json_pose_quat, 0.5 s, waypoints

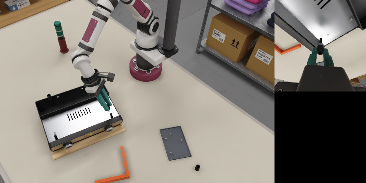R 350 145 132, -17 30 -94, -87 -50 0, 15. Camera 692 695 970, -44 -48 -76, -75 66 1
{"arm": {"position": [0.350, 0.145, 0.132], "rotation": [0.088, -0.852, 0.493, 0.150], "gripper": 0.015}}

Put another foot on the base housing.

{"arm": {"position": [0.344, 0.154, 0.113], "gripper": 0.010}}
